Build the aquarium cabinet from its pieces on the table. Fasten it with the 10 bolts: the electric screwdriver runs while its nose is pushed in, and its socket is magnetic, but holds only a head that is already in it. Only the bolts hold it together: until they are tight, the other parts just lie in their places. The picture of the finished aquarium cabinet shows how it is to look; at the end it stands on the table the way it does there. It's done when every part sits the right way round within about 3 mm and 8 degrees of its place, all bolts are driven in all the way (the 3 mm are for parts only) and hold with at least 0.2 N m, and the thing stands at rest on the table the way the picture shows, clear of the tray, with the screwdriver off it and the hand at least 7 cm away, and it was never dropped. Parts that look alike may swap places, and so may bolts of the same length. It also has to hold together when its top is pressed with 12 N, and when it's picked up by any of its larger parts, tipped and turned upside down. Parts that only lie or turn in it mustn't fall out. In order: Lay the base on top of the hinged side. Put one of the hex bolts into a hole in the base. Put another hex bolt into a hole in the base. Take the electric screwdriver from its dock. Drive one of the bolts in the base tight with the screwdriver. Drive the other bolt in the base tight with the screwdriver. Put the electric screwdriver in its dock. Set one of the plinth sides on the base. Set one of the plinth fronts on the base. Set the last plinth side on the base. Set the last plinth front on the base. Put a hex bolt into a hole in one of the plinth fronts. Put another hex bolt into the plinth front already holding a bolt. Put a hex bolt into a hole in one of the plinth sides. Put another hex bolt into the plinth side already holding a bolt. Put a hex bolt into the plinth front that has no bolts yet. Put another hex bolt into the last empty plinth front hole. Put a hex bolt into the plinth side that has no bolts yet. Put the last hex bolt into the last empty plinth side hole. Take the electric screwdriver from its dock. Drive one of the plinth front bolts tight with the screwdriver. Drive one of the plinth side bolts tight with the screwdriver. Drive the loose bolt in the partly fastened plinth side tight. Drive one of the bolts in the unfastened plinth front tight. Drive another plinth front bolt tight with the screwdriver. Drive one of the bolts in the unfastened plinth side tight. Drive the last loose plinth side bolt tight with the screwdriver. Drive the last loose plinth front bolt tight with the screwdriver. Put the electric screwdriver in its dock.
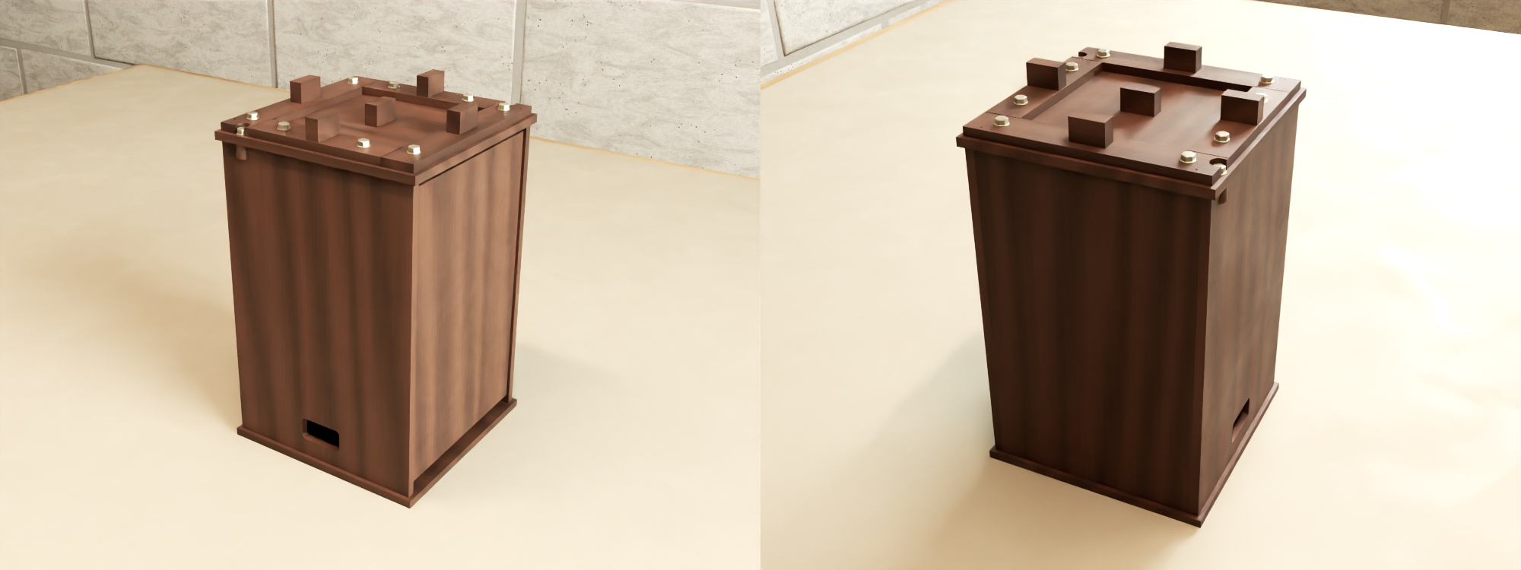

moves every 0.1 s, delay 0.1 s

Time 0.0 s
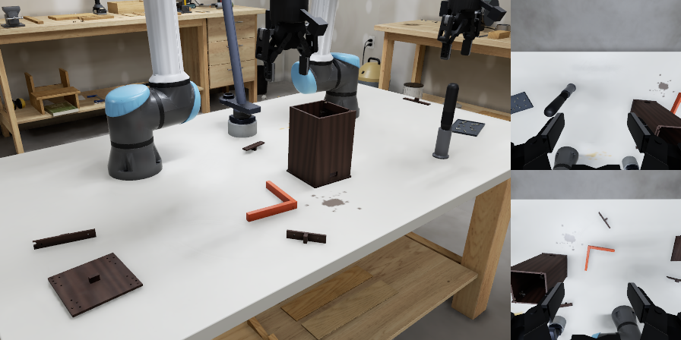C524 R514554487500600500420500440085 L623554540500600500420500440085

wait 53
R497502497500502500500 L502501504500499500500
R492505494500504500500 L506503508500498500500
R483510488500507500500 L512508516500496500500
R474514482500512500500 L517513525500494500500
R467520477500516500500 L522517534500492500500
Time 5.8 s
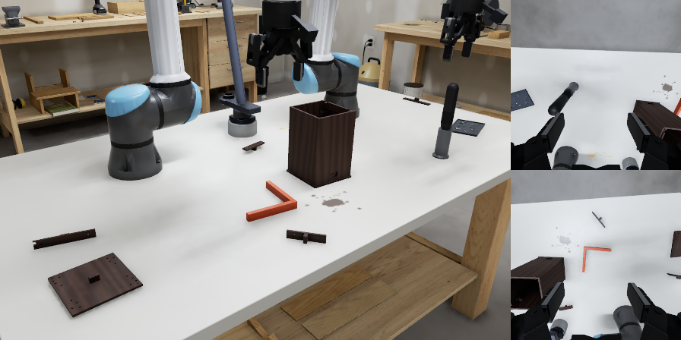C524 R508557483500600501415501447085 L627557545500600500423500436085

R463524474500518500500 L524518538500491500500
R462524472500519500500 L527519541500490499500
R463521471499518501460 L529519542500490499460
R463521471499519501460 L531518543500490499460
R462522471499520501463 L532517543501489499460
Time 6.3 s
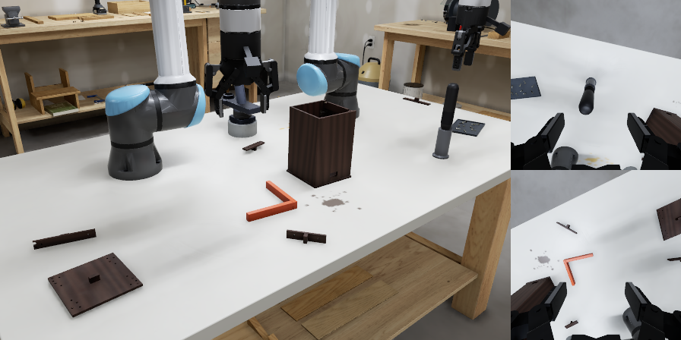C524 R489569469501600501402501478066 L641567567499600500435499424078

R461523471499519501500 L533516542501489500460
R460525470499519501500 L534515541501490500464
R460524470499519501500 L532517542501490499500
R461521471500519501500 L529518542500490499500
R461521472500519501500 L527520542500490499500
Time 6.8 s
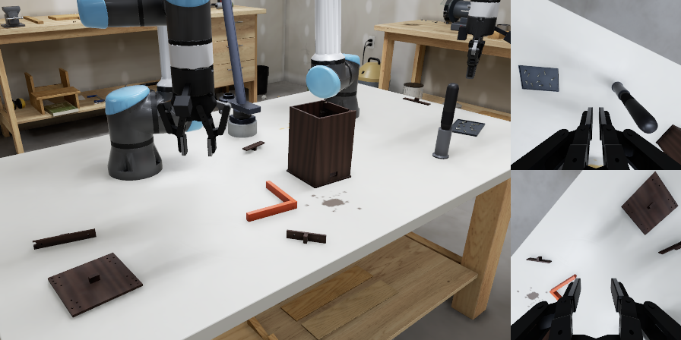C524 R467582453501600501401500514044 L659576589499600500451499413008

R460522472499520501500 L526520542501490499500
R461522474499519501500 L525520540501490499500
R461523474499519500500 L527522540501490499500
R461523472499519500500 L527525540501490499500
R460524469499519501500 L527527542501491500500
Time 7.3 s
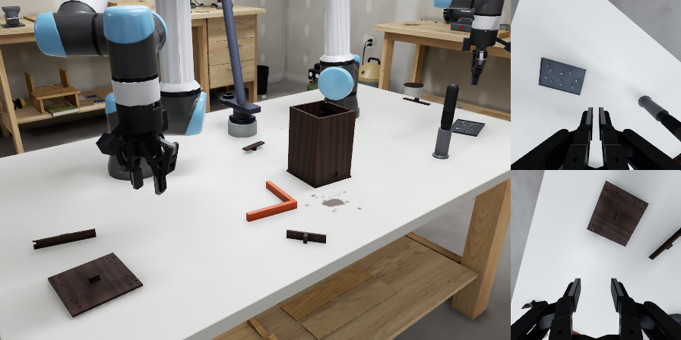C524 R446594439501600501413501549044 L674587611500600500468500405008

R460525468500519501500 L526529540501491500500
R461524470500519501500 L526530536501491499500
R469521476499516501500 L522527528501493499500
R477519481499512501500 L518523522501495499500
R486514488499507501500 L511514512500497499500
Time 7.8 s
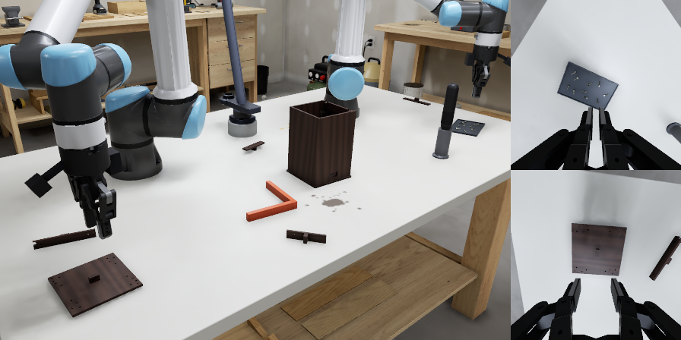C524 R426606424501600501433500574044 L687602630499600500483500401008

R493510495499504501500 L504508505500498499500
R497505498 L501503501
hold
hold
hold
hold
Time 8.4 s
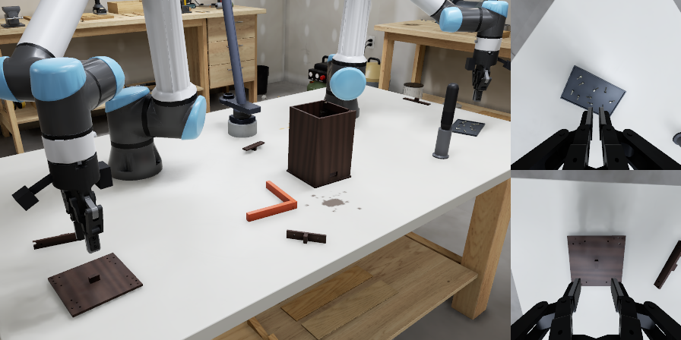C524 R423610422500600500437500578044 L689605632500600500486500401008

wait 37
R500503500 L501502502501502503500
R500507501500500500482 L502504504502505507500
R500515501 L504510509504511513500
R498523500 L506516514507517520500
R498528500 L506521516508519523500
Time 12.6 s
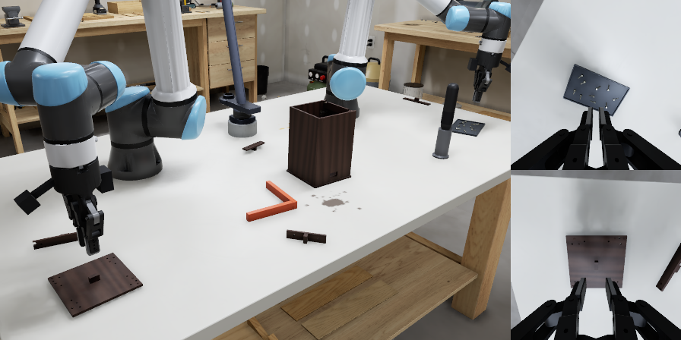C524 R423613422500600500437500578025 L690607634491599504477501403008

R499530500 L505521515507517521500
R500527501 L503519512505513515500
R500519501 L500512506503506508500
R500512501 L498507502501502503500
R499508500
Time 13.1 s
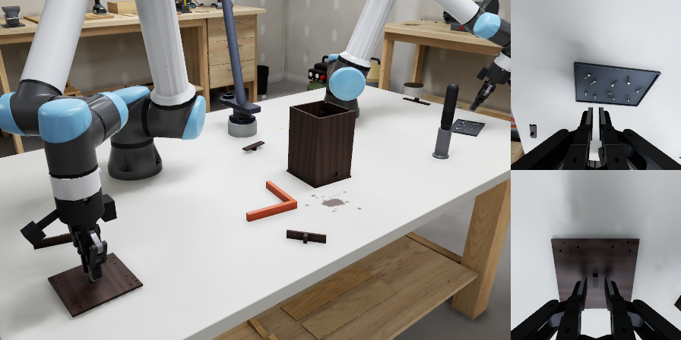C524 R423627422500600500437500578026 L692617641463591520452500412008

R499503500 L500500500
R500501500
hold
hold
R500500500
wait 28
L498502501
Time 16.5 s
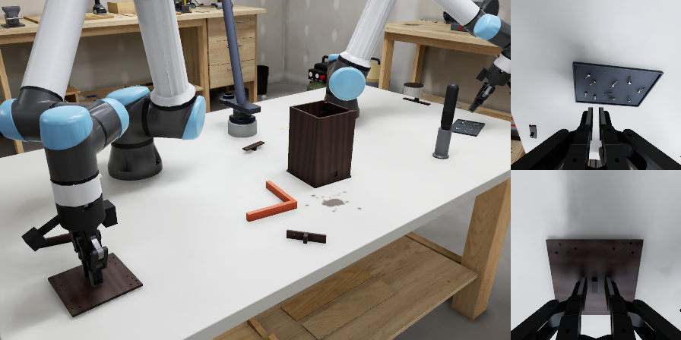C524 R423629422500600500437500578026 L691618641463591520452500412008

R500499500 L494507503
R500499499500500500474 L488514505
L484522507
L485523508
L491518506
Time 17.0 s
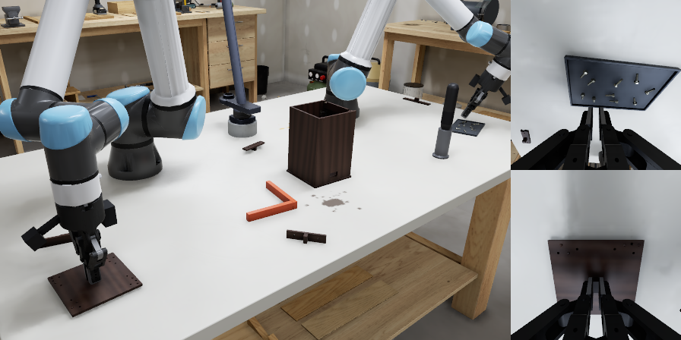C524 R423629422500600500437500578007 L686625643463591520452500412008

L497509503
L500506501
R500499500 L500504501
R500495500
R501490500500499500500 L500501500500500500492
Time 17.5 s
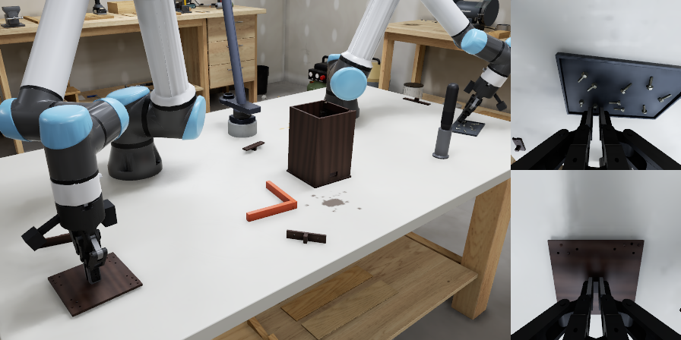C524 R423628422500600500437500578006 L685630645463591520452500412008

R503483503500497500500 L500500500501500501500
R507477507500493500500 L500500500
R514472514500485500500 L500500500501500502500
R522470521501477500500
R529470527501471500500
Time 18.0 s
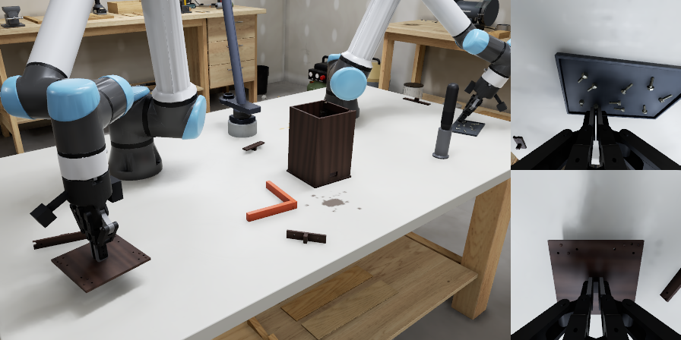C524 R427617427500600499424500566006 L685630645461590521452500412002

R532473531501467500500
R533472533500464500500
R532471533501463500500
R531474533502464500500
R533474533501463499500
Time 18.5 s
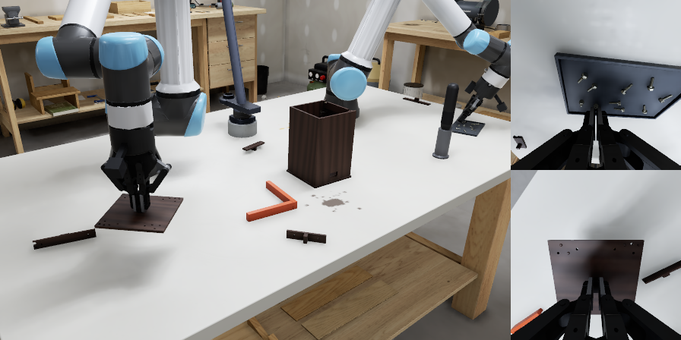C524 R444602443499600499400500507006 L685630645461590521452500412002

R534475533501463499500
R535475534501461500500
R534479534501461500500
R535480535501461499500
R535481535501461499500
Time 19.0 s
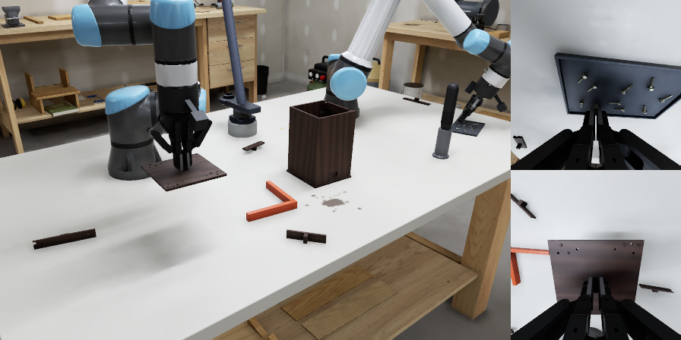C524 R463589462500600499420499440006 L685630645461590521452500412002

R535482536501461500500
R535484537501460500500
R535486536501460499500
R536486535501460499500
R536487535501460500500
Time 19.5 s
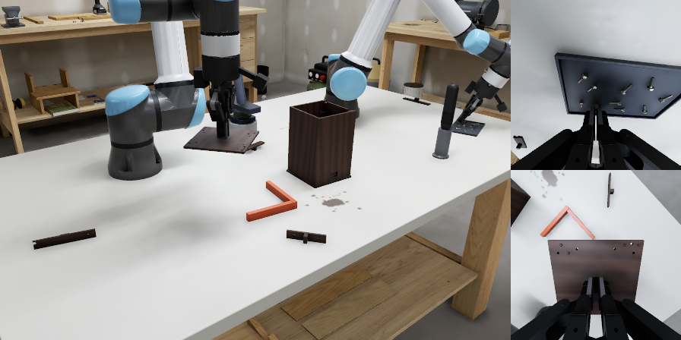C524 R482580481500600499482499402006 L685630645461590521452500412002

R536489536501459500500
R537491537501459499500
R538492536501460499500
R540491537501458499500
R539492538501458500500
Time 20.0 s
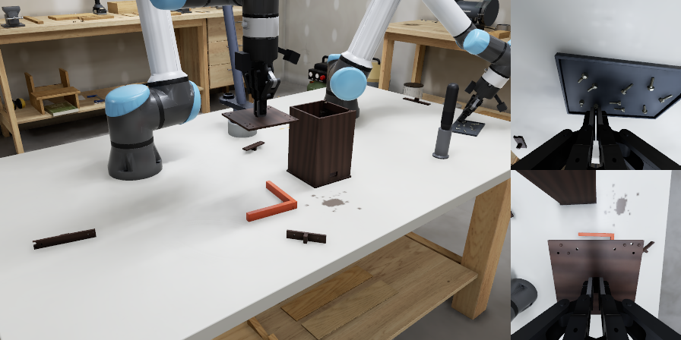C524 R502574501500600500556500417006 L685630645461590522452500412002

R538494539501458500500
R536497538501459499500
R536498537501459499500
R535499537501459499500
R536502538501458499500
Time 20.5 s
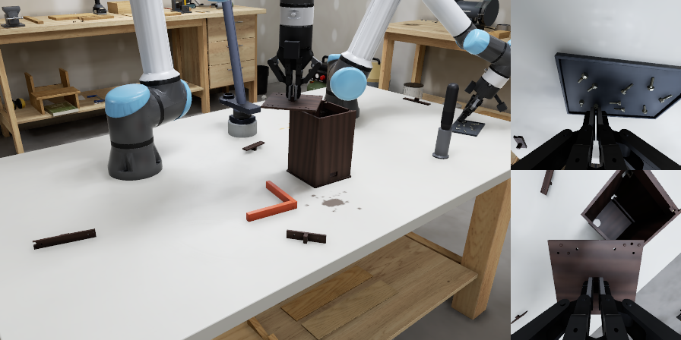C524 R522572521499600500598501481006 L685630645461590522452500412002

R537505538501459499500
R536507534501463499500
R529510526500471499500
R521513519501479499500
R512515510501488499500
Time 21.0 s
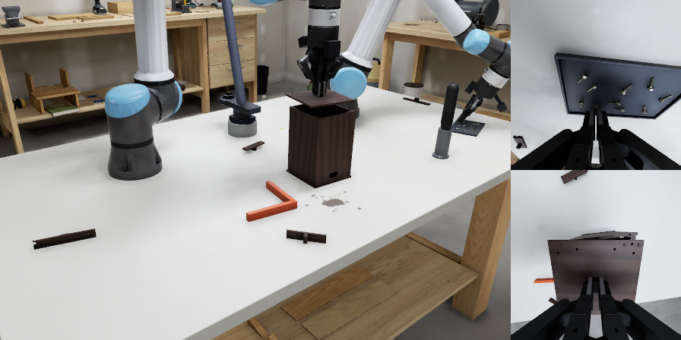C524 R540575538500600500589501546006 L685630645461590522452500412002

R506515504
R502511500500499500500
R501506499
hold
hold
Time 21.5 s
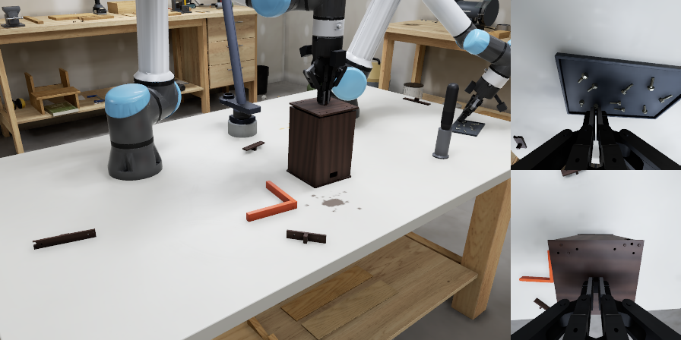C524 R542581540500600500585500553006 L685630645461590521452500412002

hold
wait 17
R499500501500500499500
R498501502
R499501502500500499500
R500501501
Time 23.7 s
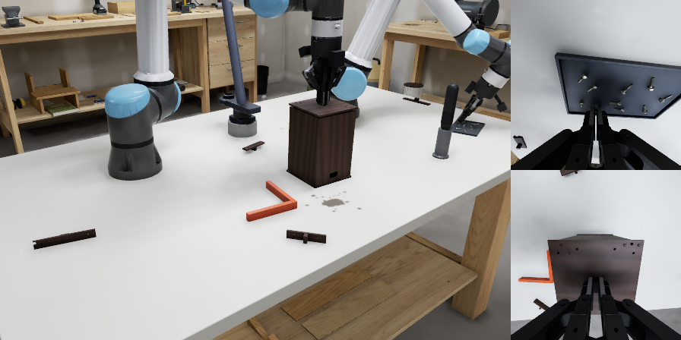C524 R542581540501600500585499552006 L685630645461590521452500412002

R500501500
hold
R500501499
hold
R500502499
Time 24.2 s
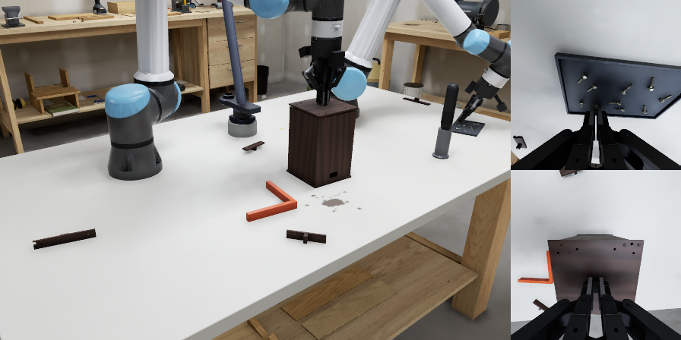C524 R542581540501600501585499552006 L685630645461590521452500412002

hold
hold
R501501499
R500501500
R499502500
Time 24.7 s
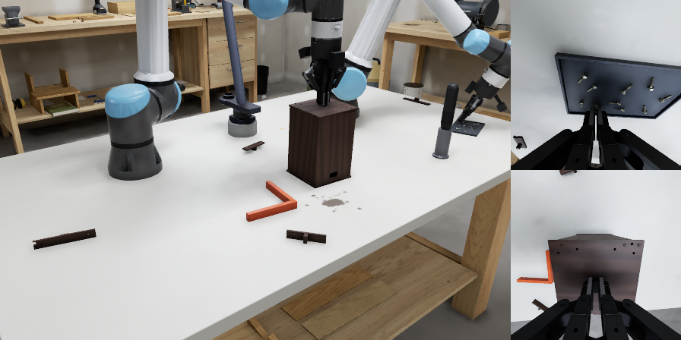C524 R542581540501600501585498552006 L685630645461590521452500412002

hold
R498503501
hold
hold
hold
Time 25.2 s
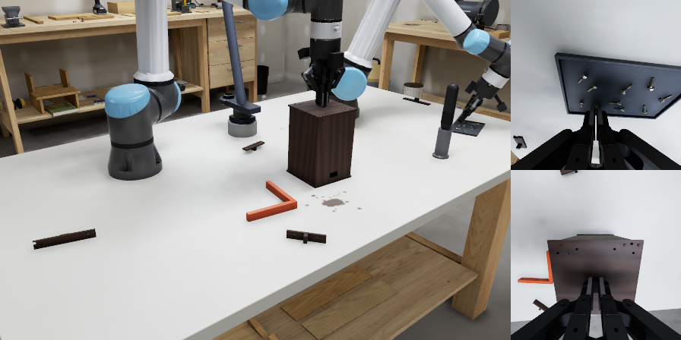C524 R541582540501600500585499552006 L685630645461590521452500412002

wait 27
R500501500500500500515 L500499500
R500501500500500500510 L500496500
R500501500 L498489498499502500500
L493482494497504501500
R500498500 L486478488494507502500
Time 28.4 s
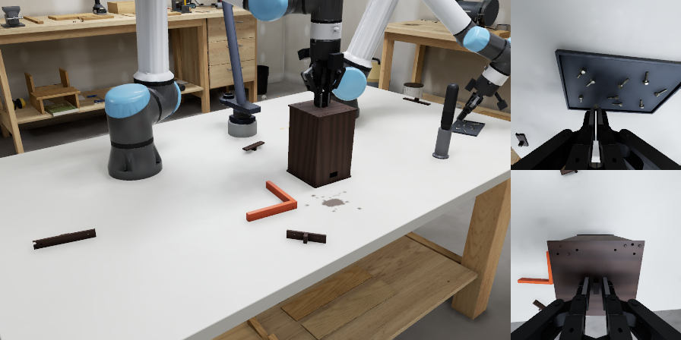C524 R541582540501600500585499552017 L684626644462590521450499413002

R499494500 L478477480491511504500
R501489500500504500500 L472478473488516505500
R506485501500510500500 L468478469485519505500
R512484504500520500500 L466478468483520505500
R518484506501532500500 L467479468483519506500
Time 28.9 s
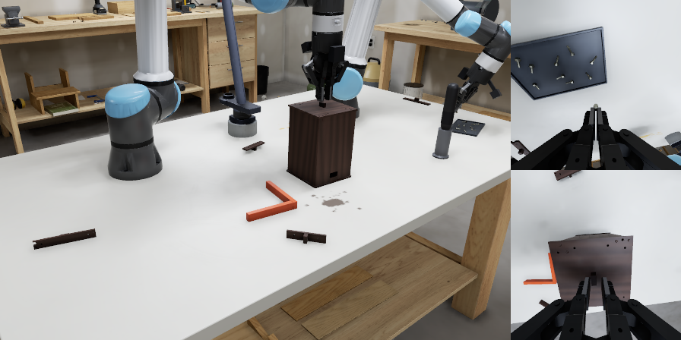C524 R543577541501600500590499543017 L670614631460591513430479432002

R524486508501542500496 L466479468483519506500
R528487509501548501500 L465477467482520506500
R529488509500549501500 L466476467483519505500
R531489510500552500506 L465475467483519505500
R530490510500551499500 L466476469482519505500
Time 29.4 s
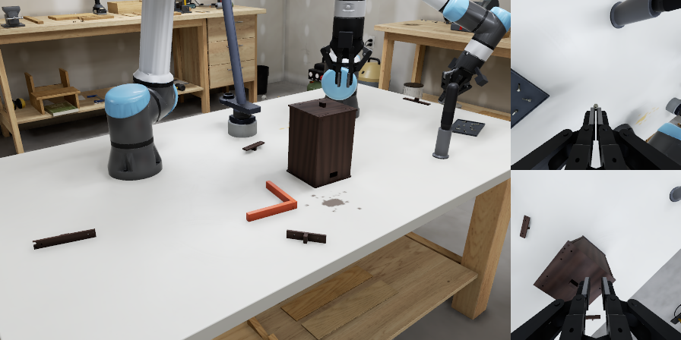C524 R557570545500600500592500462017 L651602614454589501414457472002

R529491509501550499500 L466477469482519505500
R527493508501545500500 L465476468482519504500
R523496507501536500500 L464476468482519504500
R515499505500524499500 L464478468482518504500
R508502503500514500500 L462479467481518505500
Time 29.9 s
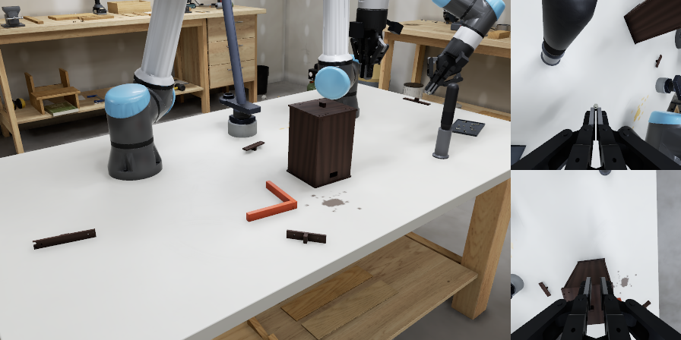C524 R571566550500600500537500407013 L632589597447584491416449518002

R503502501 L463481466481518504500
R501502500501501500500 L464482466481518504500
L465483465480517504500
R500500499500500499500 L466484465480517504500
L466485464480517504500
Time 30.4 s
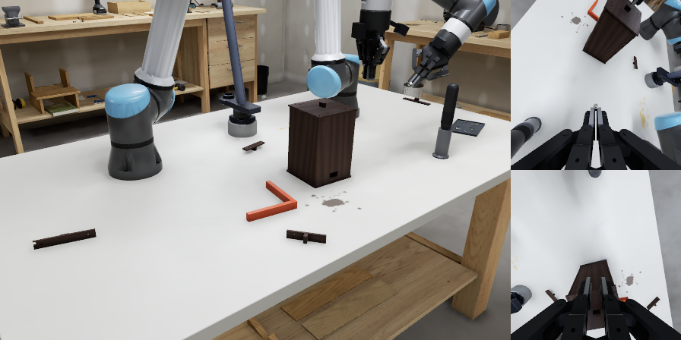C524 R572567550500600500529500404013 L612579579437576483433458561002

L463486463479517504500
L462489464478516504500
L462493467478516504500
L463497469480515504500
L464502472482512503500
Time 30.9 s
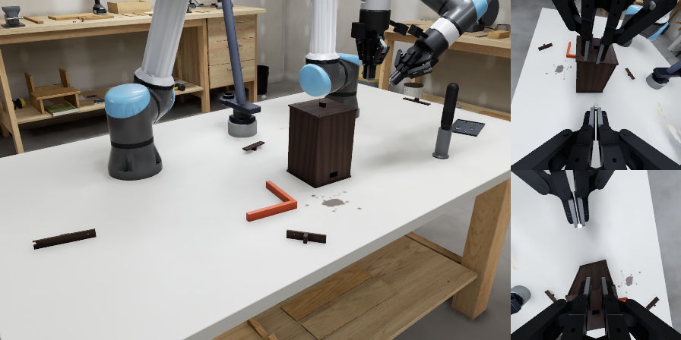C524 R572567550500600500529500404013 L591574561426564478460484590002

L470506477486508502500
L476508482491505502500
L484507488495503501500
L490506493
L496503498
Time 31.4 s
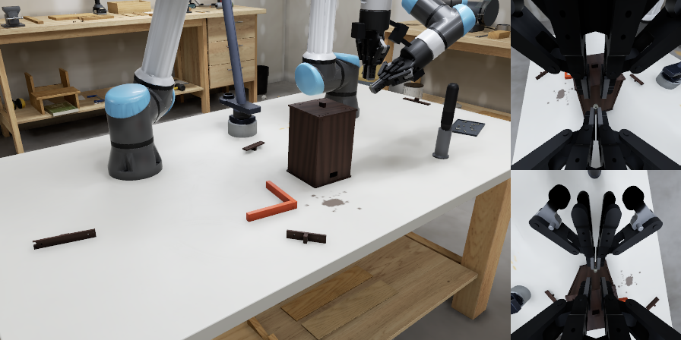C524 R572567550500600500529500404013 L578576551422558477472500596002

L498502500
hold
hold
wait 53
R500502500
R500507501
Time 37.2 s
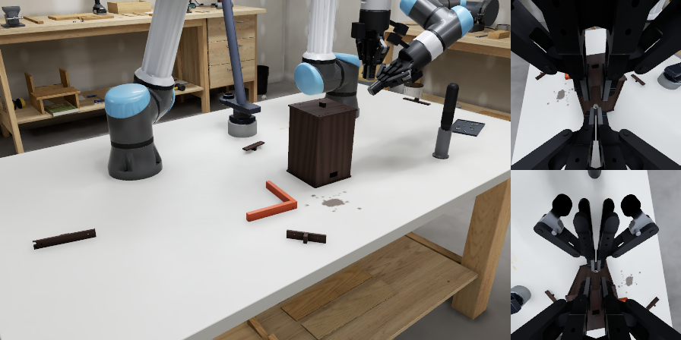C524 R572567550500600500529500404013 L577577551422558477472500596002

R500511500
R500512499
R500511499
R500508501
R501505501
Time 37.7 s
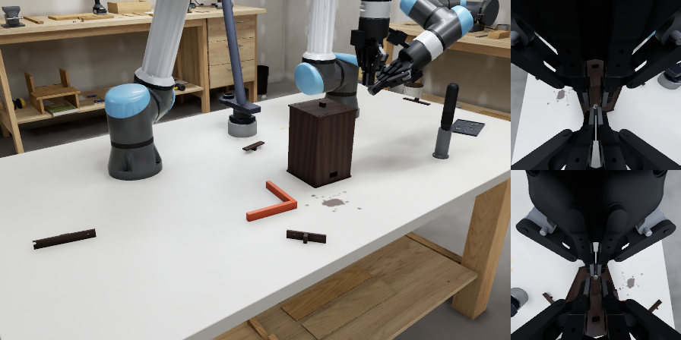C524 R572572550500600500529500404013 L577577551422558477472500596002

L500499499
R501503500
R501503500500500500494
hold
hold
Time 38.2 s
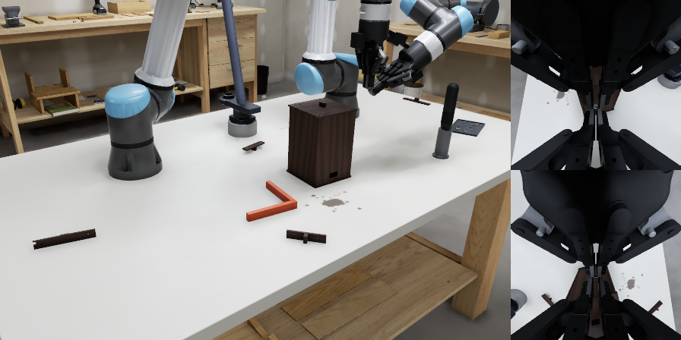C524 R573573550501600500529500404005 L577578551422558477472500596002

hold
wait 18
R500502501500500501505
hold
hold
R501503500
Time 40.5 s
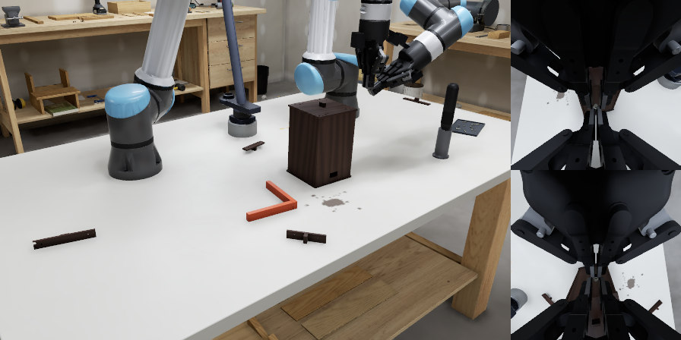C524 R573572550500600500529500404011 L577578551422558477472500596002

hold
R500504500
R500505501
R500505501
R500505500500500500496
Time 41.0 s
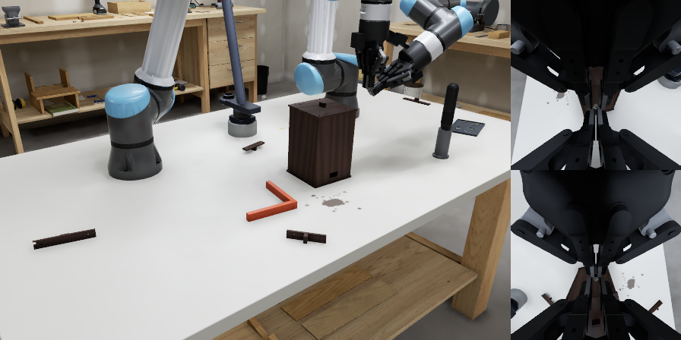C524 R573573550500600500529500404011 L577578551422558477472500596002

hold
hold
hold
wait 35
L500497500499500501514
L500497500499500501504
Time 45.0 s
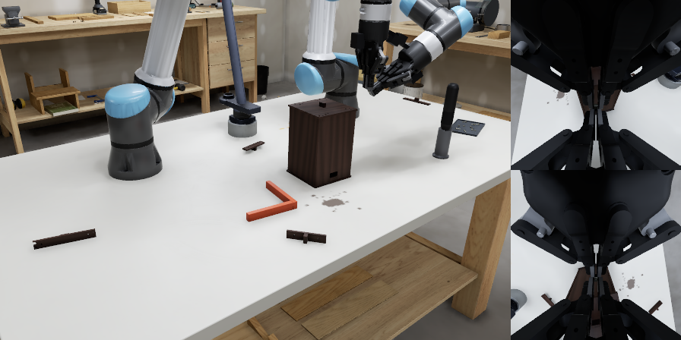C524 R573573550500600500529500404005 L577578551422558477472500596002

hold
hold
R500500500500500500500 L500500500500500500500
hold
hold
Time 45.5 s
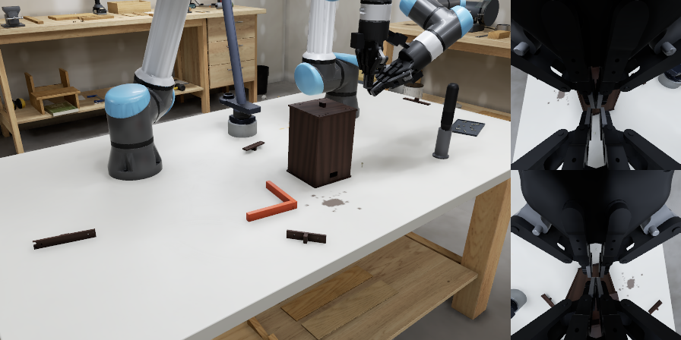C524 R572573550500600499529499404003 L577578551422558477472500596010

hold
hold
hold
hold
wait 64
L501498500
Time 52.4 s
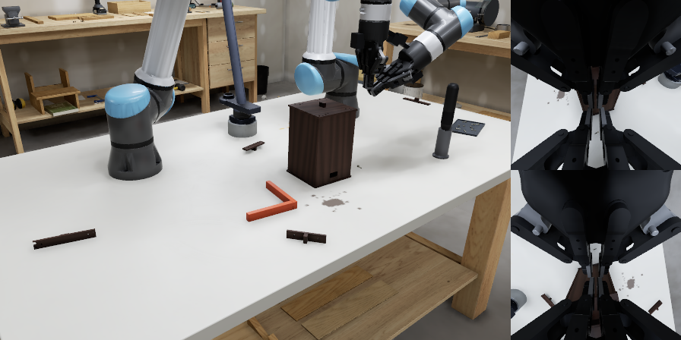C524 R572573550500600500529499404003 L577578551422558477472500596010

L503495500500500501500
L510492503502498501500
L519491508505495501500
L527493515511488502500
L532497521519481503500
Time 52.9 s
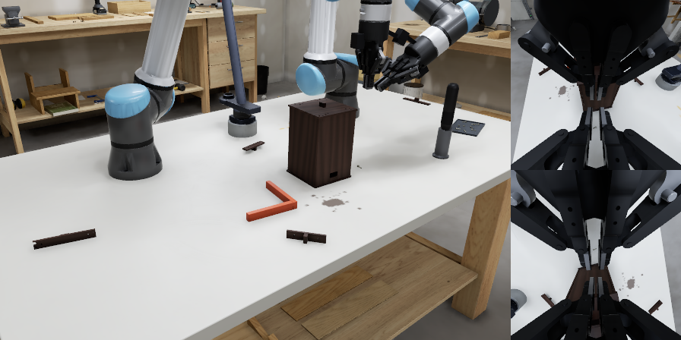C524 R572573550500600500529500404003 L583575554423558475466495594010

L537502525526473504500
L541507529532466505500
L541511532534462506500
L539513533533461506500
L538515534531460507500
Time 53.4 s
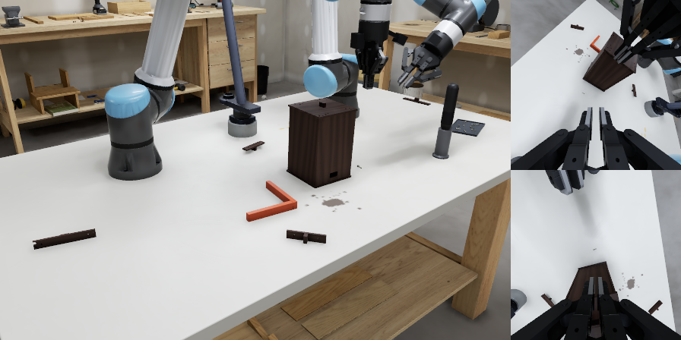C524 R572573550500600500529500404003 L604577568434568466426450545010

L538517535530459508500
L538518533529458508500
L540518531528457508500
L540519530526456509500
L540520530524455509500
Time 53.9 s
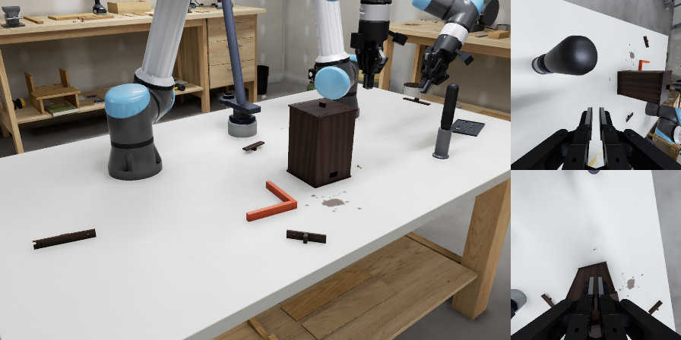C524 R572573550500600500529500404003 L626586586452578461436438454010

L539520530523454509500
L536520530522453509500
L536520530520452509500
L539519531519452509500
L540520531517452509500
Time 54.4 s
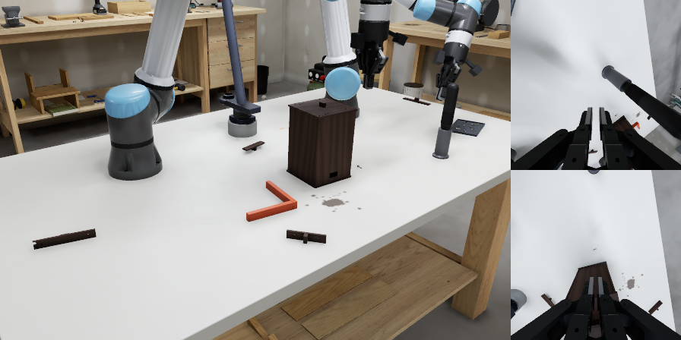C524 R573573550500600500529500404003 L646597602471587460511462408010

L540520532516450509500
L538521532514450508500
L536521532512451508500
L535521531511451507500
L535519530510451506500
